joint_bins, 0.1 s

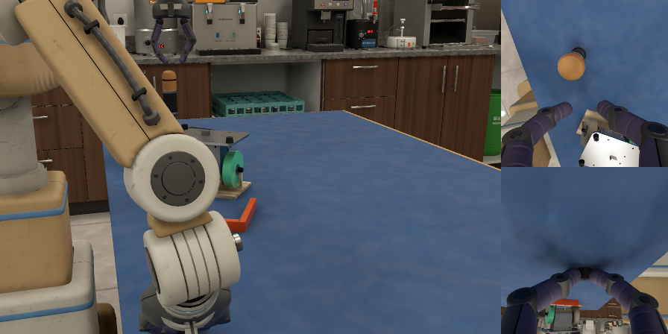R joints 59 71 -120 64 -19 57 -76, 245 -462 775, 5 70 -71, -100 8 0, 8, tips 0 -12 146, 0 13 147. L joints 130 48 -125 113 -76 21 -40, 360 348 1030, 1 0 -100, 98 -17 1, 26, tips 0 22 146, 0 -21 147. Torso joints 532. Base. Camera 167 -1040 1139, 26 93 -27, 96 -27 0

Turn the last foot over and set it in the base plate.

128 128 128 128 128 128 128 22 128 126 128 128 130 128 128 128 128 128 128 128 128 54 128 128 128 128 128 128 128 128 128 128
